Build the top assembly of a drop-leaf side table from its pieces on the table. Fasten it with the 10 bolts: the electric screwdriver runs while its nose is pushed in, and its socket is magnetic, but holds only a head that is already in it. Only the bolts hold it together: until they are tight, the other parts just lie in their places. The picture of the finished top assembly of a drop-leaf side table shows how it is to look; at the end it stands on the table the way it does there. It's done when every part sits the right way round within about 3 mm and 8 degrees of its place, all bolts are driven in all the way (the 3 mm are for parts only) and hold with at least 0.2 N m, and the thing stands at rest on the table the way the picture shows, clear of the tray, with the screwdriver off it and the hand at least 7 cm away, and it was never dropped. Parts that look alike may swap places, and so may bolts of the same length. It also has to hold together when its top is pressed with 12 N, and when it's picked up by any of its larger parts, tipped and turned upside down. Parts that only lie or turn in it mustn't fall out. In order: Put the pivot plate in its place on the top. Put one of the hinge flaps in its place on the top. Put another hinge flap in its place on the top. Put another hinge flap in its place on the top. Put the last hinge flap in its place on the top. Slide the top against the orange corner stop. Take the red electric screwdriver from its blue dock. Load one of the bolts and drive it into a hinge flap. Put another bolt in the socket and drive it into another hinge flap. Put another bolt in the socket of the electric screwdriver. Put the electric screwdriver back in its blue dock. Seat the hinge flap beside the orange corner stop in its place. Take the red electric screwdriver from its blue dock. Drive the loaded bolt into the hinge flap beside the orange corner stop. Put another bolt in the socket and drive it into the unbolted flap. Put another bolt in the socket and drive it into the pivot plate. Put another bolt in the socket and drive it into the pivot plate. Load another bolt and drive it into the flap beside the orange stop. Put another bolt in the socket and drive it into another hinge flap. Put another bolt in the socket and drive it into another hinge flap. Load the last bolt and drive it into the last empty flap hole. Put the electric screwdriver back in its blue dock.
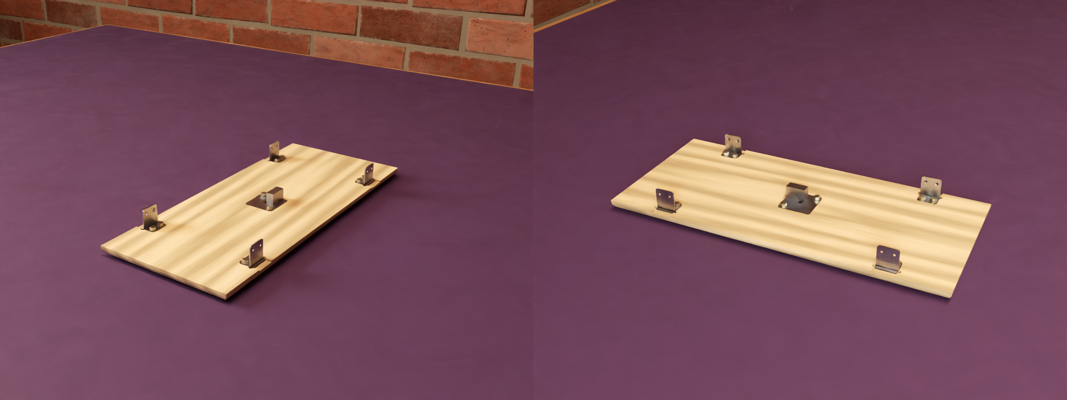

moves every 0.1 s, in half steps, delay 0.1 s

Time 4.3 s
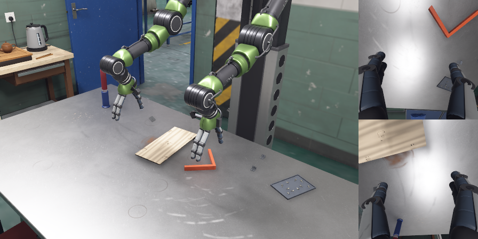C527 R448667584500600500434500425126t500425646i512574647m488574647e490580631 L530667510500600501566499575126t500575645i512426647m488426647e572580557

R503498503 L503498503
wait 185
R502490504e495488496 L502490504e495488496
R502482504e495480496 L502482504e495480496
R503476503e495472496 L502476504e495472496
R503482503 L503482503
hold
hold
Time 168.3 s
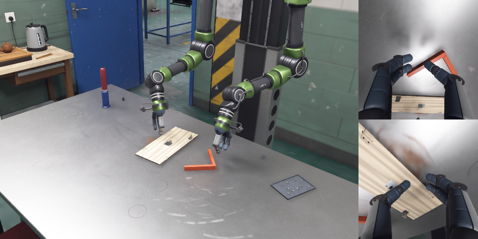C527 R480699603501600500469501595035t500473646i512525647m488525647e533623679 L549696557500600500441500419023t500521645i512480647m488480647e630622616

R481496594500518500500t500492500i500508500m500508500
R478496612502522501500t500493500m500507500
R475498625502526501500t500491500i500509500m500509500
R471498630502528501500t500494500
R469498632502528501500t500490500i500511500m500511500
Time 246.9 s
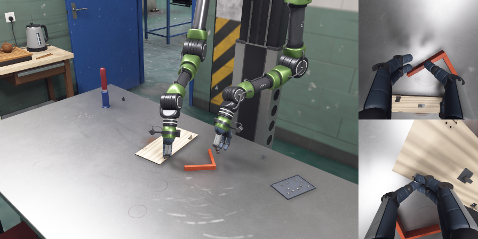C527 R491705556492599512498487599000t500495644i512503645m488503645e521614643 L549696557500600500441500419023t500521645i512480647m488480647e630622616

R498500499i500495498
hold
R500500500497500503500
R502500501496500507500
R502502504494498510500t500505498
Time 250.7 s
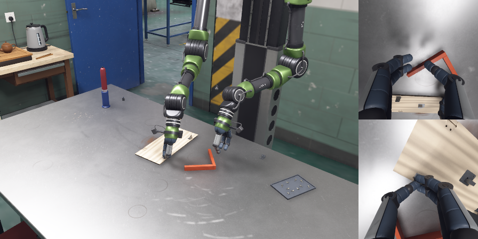C527 R491706556484598509497490599000t500495644i512503646m488503645e523616645 L549696557500600500441500419023t500521645i512480647m488480647e630622616

Rt500498500i500502500m500502500
Rt500497500i500503500m500503500
Rt500497500i500503500m500504500
hold
Rt500498501
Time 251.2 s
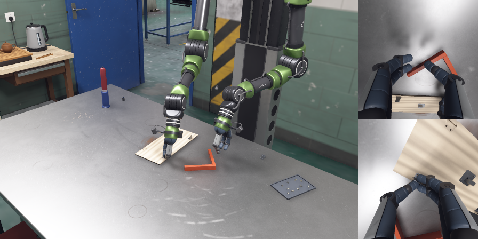C527 R491706556484598509497490599000t500493644i512506646m488505645e523616645 L549696557500600500441500419023t500521645i512480647m488480647e630622616

Rm500502501
R500498503t500494501i500504500m500506501
R500496503t500495501i500503500m500503501
R500490503t500489501i500507500m500509501
R500484503t500493501i500503501m500506502
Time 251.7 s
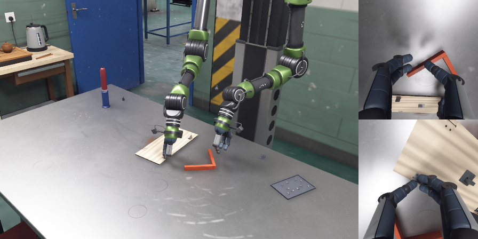C527 R491706556484598509497490599004t500488645i512509646m488509646e523616645 L549696557500600500441500419023t500521645i512480647m488480647e630622616

R499476502t500488501i500510501m500510501
R500468503t500495500m500506500
R500468500t500498500
hold
hold
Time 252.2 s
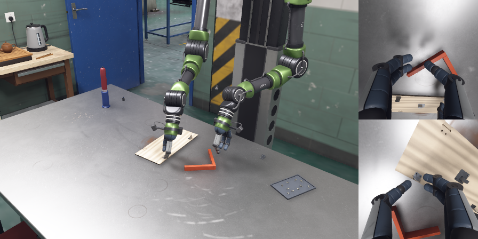C527 R491701556484598509497490599025t500478646i512519647m488519647e524617647 L549696557500600500441500419023t500521645i512480647m488480647e630622616

R500496503
hold
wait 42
R502498501 Lt500502500i500498500m500498500
R502492501 L517500511500494500500t500510500i500490500m500490500
R502484501 L539500522500486500500t500504500i500497500m500497500
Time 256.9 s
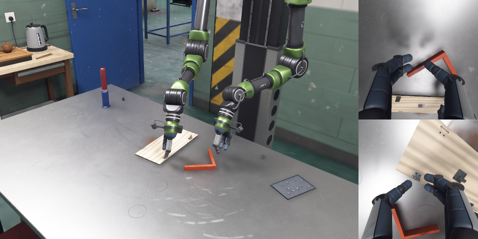C527 R491700556484598509497490599024t500478646i512520647m488520646e524617648 L549696557500600500441500419026t500522645i512479647m488479647e630622616

R502476501 L567502536500476500500t500508500i500492500m500492500
R502472501 L588502548500470500500t500504500i500497500m500497500
R503476503 L602504556500464500500t500509500i500490500m500490500
L610506559498460499500t500506500i500495500m500495500
L614506560498458499500t500507500i500492500m500492500
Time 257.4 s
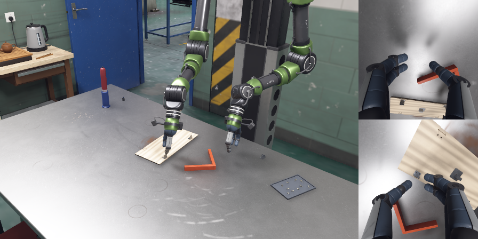C527 R491696556484598509497490599024t500478646i512520647m488520646e524617649 L563697565499600500457500410047t500533645i512469647m488469647e641619622

L617506563500456497500t500503500i500498500m500498500
L617506560501458498500t500508500i500491500m500491500
L614506558500460500500t500515500i500484500m500484500
L602510550500464500500t500522500i500477500m500477500
L584514540498470499500t500526500i500475500m500478500
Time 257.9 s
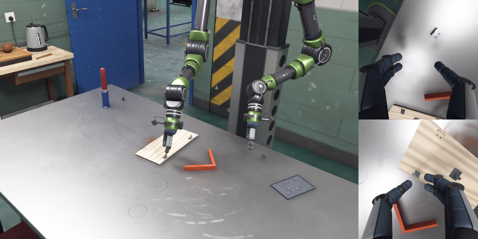C527 R491696556484598509497490599024t500478646i512520647m488520646e524617649 L586698576500600500484500401074t500547646i512455647m488455647e659611628

L559520529498478499500t500525500i500479500m500479500
L537524518
L519520511500494500500i500490499m500489499
Lm500494499
hold
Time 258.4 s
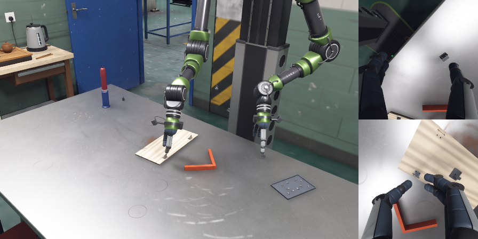C527 R491696556484598509497490599024t500478646i512520647m488520646e524617649 L596702581500600500497500400126t500575646i512428647m488428647e667606628

hold
L500500503
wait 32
L499504502
L499514502
L500522503
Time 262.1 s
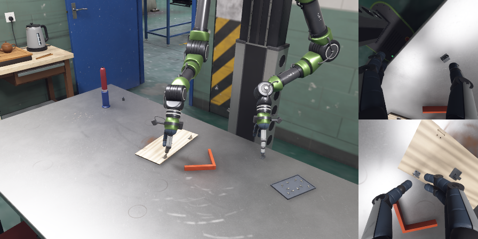C527 R491696556484598509497490599024t500478646i512520647m488520646e524617649 L596703581500600500497500400126t500575646i512426646m488426646e667606628

L506522508
L514516514
L518508518
L522506521
L520508522
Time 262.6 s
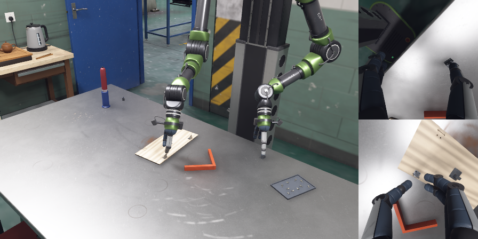C527 R491696556484598509497490599024t500478646i512520647m488520646e524617649 L598706583500600500497500400126t500576646i512426646m488426646e667606626

L520510522
L519508521
L518502518t500499500
L515490516t500498500
L512476513t500497501
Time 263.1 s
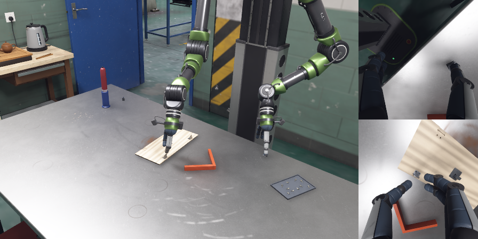C527 R491696556484598509497490599024t500478646i512520647m488520646e524617649 L602707586500600499496499400126t500577645i512426647m488426646e672604618

L508462509
L502460507
L500470506
Lt500501500
hold
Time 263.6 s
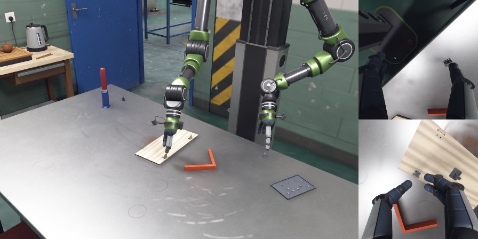C527 R491696556484598509497490599024t500478646i512520647m488520646e524617649 L603701588500600500497500400126t500574646i512426647m488426646e676602614

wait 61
Rt500498500i500502500m500502500
R518500507500494500500t500494500i500506500m500506500 L501480498500494500500
R541502511500486497500t500498500i500502500m500502500 L503458497503486500500
R571502516500478494500t500492500i500509500m500509500 L507430495504474501500
R595502521500472494500t500498500i500502500m500502500 L510408495506466502500
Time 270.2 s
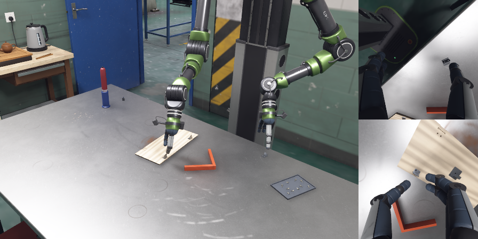C527 R493696557484598509495490599032t500475646i512524647m488523646e525618650 L603699587500600500500500400126t500576646i512426647m488426646e677601616

R611500524500466494500t500491500i500509500m500510500 L511394493507462504500
R622502530499462492500t500499500i500501500m500502500 L511388491507460504500
R624502530499460492500t500491500i500509500m500510500 L511396491506464502500
R625504533499460492500t500498500i500502500m500502500 L509410492506468502500
R626504531499460492500t500491500i500510500m500509500 L507438495504478501500
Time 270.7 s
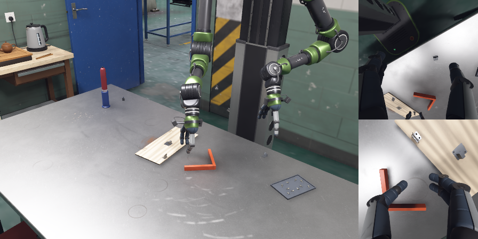C527 R515696561486599505472491596046t500468646i512531647m488531647e530621658 L605679586497600505524505403126t500576646i512426647m488426646e676597635

R627504530501462490500t500498500i500502500m500502500 L504464498
R629502528501462490500t500491499i500509499m500509500
R629504528501460490500t500498499i500502499m500502500
R628504525501460490500t500490500i500510500m500510500
R628502525501460490500t500498500i500503500m500502500
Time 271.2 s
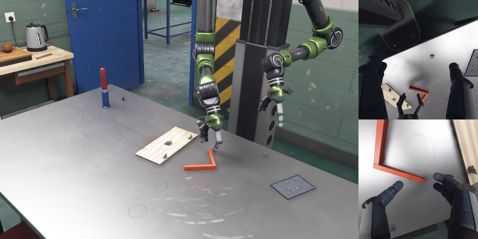C527 R540697567491600502447493584064t500459645i512540647m488540647e534622665 L605671585496600506533507406126t500576646i512426647m488426646e673596642

R628502525499460492500t500490500i500510500m500510500
R627502527499460492500t500498500i500503500m500503500
R624502527499462492500t500490500i500510500m500511500
R619504527501464490500t500484500i500516500m500516500
R603510524501468490500t500478500i500521500m500521500
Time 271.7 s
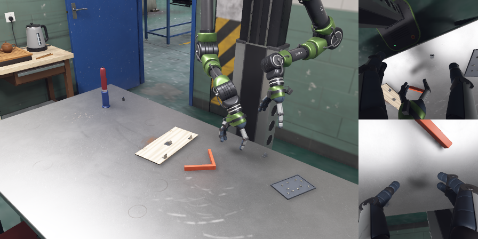C527 R566698572495600500425496567080t500451646i512548647m488548647e537622666 L605671585496600506533507406126t500576646i512426647m488426646e673596642

R583518520499474492500t500483500i500517500m500517500
R555522513500482494500i500510500m500510500
R533524507t500494499i500507499m500507499
R515520505500494497500t500496500
hold
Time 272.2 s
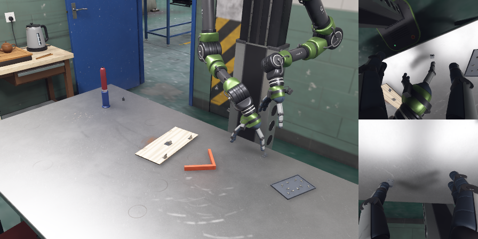C527 R582701575499600500415500553126t500428646i512572647m488572647e540622663 L606671585496600506533507406126t500576646i512426647m488426646e673596642

R502504501t500499500i500501500m500501500
R500500500500500500500
hold
hold
R499500502
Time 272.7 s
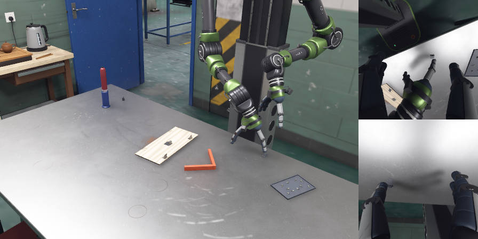C527 R583703575500600500415500552126t500425645i512574647m488574647e540621662 L605671585496600506533507406126t500576646i512426647m488426646e673596642

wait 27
R500502503
R502514504
R503522508
R509522511
R515516516
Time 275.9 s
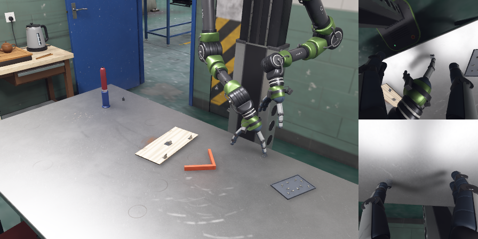C527 R583705576500600500415500552126t500425645i512574647m488574647e540621662 L605671585496600506533507406126t500576646i512426647m488426646e673596642

R520508517
R523504519
R521508518
R523508517
R521508515
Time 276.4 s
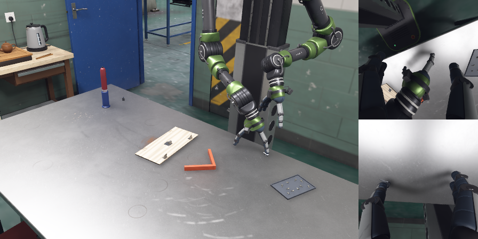C527 R587707579500600500415500552126t500424645i512574647m488574647e541621663 L605671585496600506533507406126t500576646i512426647m488426646e673596642

R520502514
R515490513
R511476509
R508464506
R505460504
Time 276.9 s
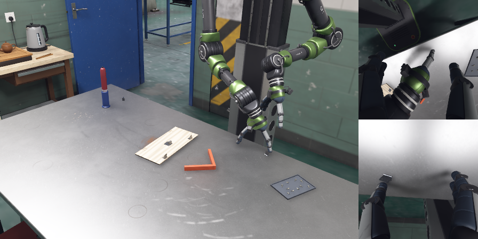C527 R591706581500600500415500552126t500424645i512574647m488574647e541622664 L606671585496600506533507406126t500576646i512426647m488426646e673596642

hold
hold
R499494502
hold
hold
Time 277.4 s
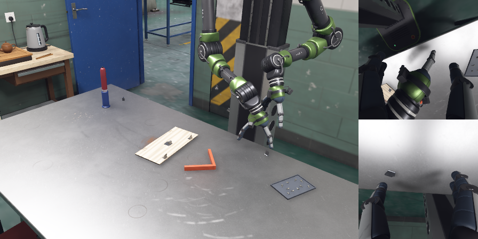C527 R591701582500600500415500552126t500424645i512574647m488574647e541622666 L606671585496600506533507406126t500576646i512426647m488426646e673596642

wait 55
L500498500
L509488489497500492500
L521474476493502481500
L536456457488502468500
L546440442485502459500
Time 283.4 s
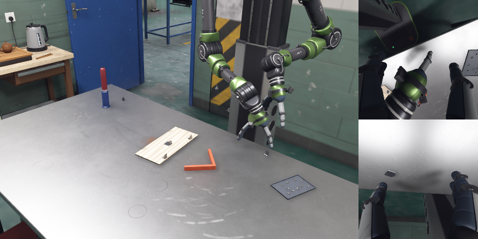C527 R591701582500600500415500552126t500424645i512574647m488574647e541622666 L608669583502600504533503406126t500576646i512426647m488426646e672596642

L548428431489498451500
L547422427493492449500
L531426421504484456500
L510436414511478465500
L483458406520476480500
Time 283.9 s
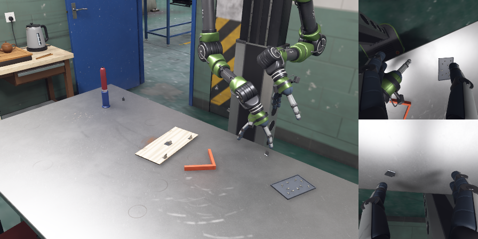C527 R591701582500600500415500552126t500424645i512574647m488574647e541622666 L617655569531595501535489407126t500576646i512426647m488426646e658605644

L462480399522476495500
L449502393521480510500
L443518391517484520500
L444526390514486527500
L448528388511488530500
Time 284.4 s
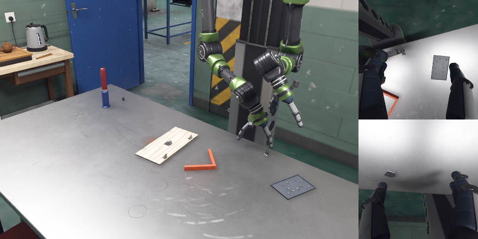C527 R591701581500600500415500552126t500424645i512574647m488574647e541622666 L608654549529594519548503412126t500576646i512426647m488426646e629620627

L454528385507488532500
L458528383504488532500
L463524380501486533500
L467522378498484533500
L473522377498480533500
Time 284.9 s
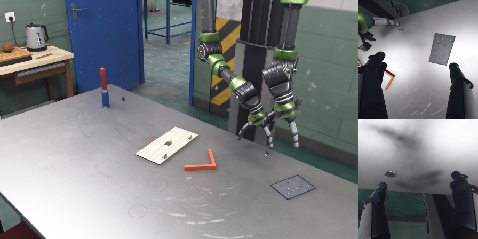C527 R591701581500600500415500552126t500424645i512574647m488574647e541622666 L599660525506596526554519418126t500576646i512426647m488426646e616623606

Rt500503500i500497500m500497500 L479526377498478533500
R512496495492496501500t500512500i500489500m500489500 L489530377500472531500
R529496485482492503500t500512500i500488500m500488500 L499536381499468528500
R549494473478486510500t500512500i500489500m500489500 L514544388502464523500
R562496464479482519500t500511500i500489500m500489500 L526554396503460518500
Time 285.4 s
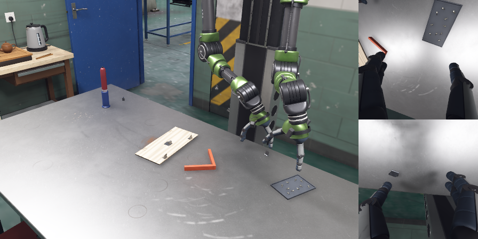C527 R593701580499600495413502550110t500436646i512563647m488563647e541622666 L595666500481595525562531428126t500576646i512426647m488426646e612620585

R565498461486482522500t500512500i500489500m500489500 L538566412507456511500
R560504464495484525500t500511500i500489500m500489500 L547578432509454502500
R543508474502488520500t500511500i500489500m500489500 L555584460512456492500
R526510485503492515500t500511500i500489500m500489500 L558586484513462485500
R511510493t500511500i500489500m500489500 L554580504514468480500
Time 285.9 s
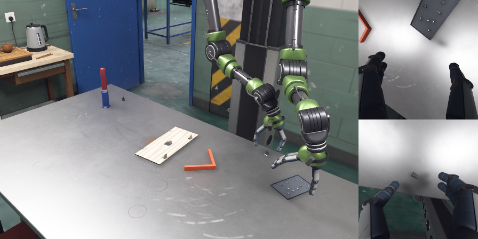C527 R604702572486598488409492540078t500452646i512547647m488547647e550619656 L603681485470592524579538452126t500576646i512426647m488426646e613614567

Rt500512500i500488500m500489500 L548568515513476479500
Rt500512500i500488500m500488500 L534546516
R500498503t500512500i500488500m500488500 L519524511503492490500
Rt500512500i500488500m500488500
Rt500513500i500487500m500487500
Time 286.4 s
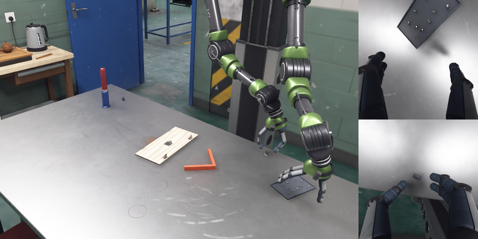C527 R605703572483598488409489539043t500470646i512530647m488530647e553617653 L611692486476593527588533466126t500576646i512426647m488426646e614611560

Rt500512500i500487500m500487500
Rt500505499i500496499m500496499
Rt500513496i500490497m500490497
Rt500520491i500485494m500484494
Rt500519492i500484495
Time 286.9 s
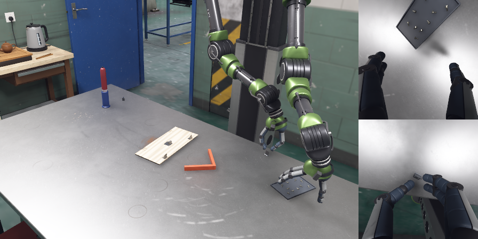C527 R605703572483598488409489539012t500487644i512515645m488516645e553617653 L611693486477593527588532466126t500576646i512426647m488426646e614611560

Rt500510496i500490497m500490497
Rt500486506i500508504m500508504
hold
hold
Rt500495502
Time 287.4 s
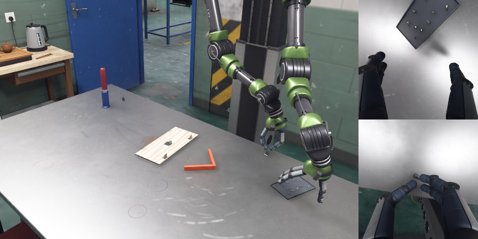C527 R605703572483598488409489539009t500487644i512513646m488513646e553617653 L611693486477593527588532466126t500576646i512426647m488426646e614611560

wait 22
R497504500
R494514498502500501500
R493520496
R494522498
R497520500
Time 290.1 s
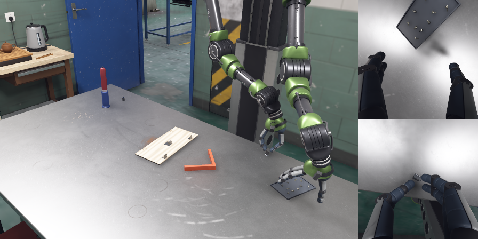C527 R604705571483598489409488539014t500484645i512515646m488515647e553617652 L611693486477593527588532466126t500576646i512426647m488426646e614611560

R497518503
hold
L500498503
hold
hold
hold
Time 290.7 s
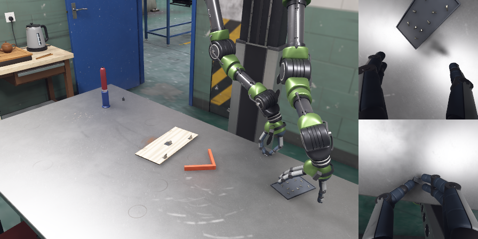C527 R604708571483598489409488539014t500484645i512515646m488515647e554616650 L611693486477593527588532466126t500576646i512426647m488426646e614611560

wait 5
Rt500503500i500497500m500497500
Rt500505500i500495500m500495500
hold
Rt500505500i500495500m500495500
Rt500505500i500495500m500495500
Rt500505500i500495500m500495500
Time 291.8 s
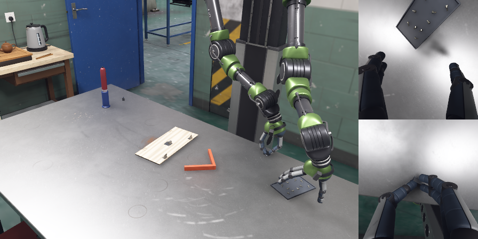C527 R604708571483598489409488539003t500490645i512509647m488509647e554616650 L611693486477593527588532466126t500576646i512426647m488426646e614611560

Rt500501500i500499500m500499500
Rt500504499i500497499m500497499
Rt500507497i500494498m500494498
Rt500508496i500493497m500493497
hold
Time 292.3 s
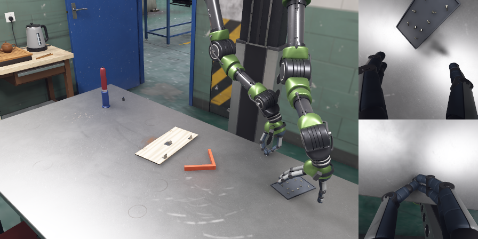C527 R604708571483598489409488539000t500495645i512505646m488504646e554616650 L611693486477593527588532466126t500576646i512426647m488426646e614611560

hold
Ri500495498
hold
hold
hold
hold
hold
hold
hold
hold
Rt500505498
hold
hold
hold
Ri500495498
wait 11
R500494503
R500488503
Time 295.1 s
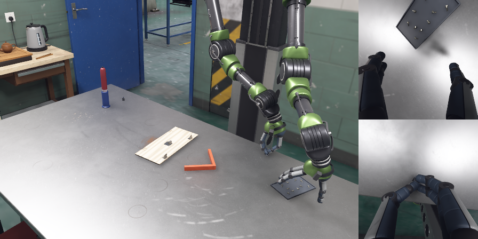C527 R604708571483598489409488539000t500496644i512504646m488503645e554616650 L611693486477593527588532466126t500576646i512426647m488426646e614611560

R500482503
R500478503
R500482503
Ri500494497
hold
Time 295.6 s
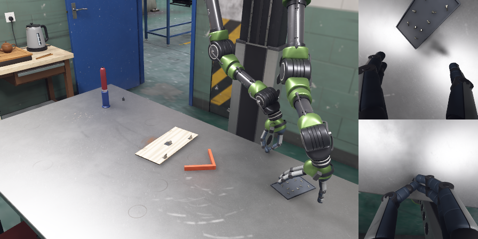C527 R604705571483598489409488539000t500496644i512504646m488503645e553617652 L611693486477593527588532466126t500576646i512426647m488426646e614611560

hold
R499498502i500495498
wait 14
Ri500494497
hold
hold
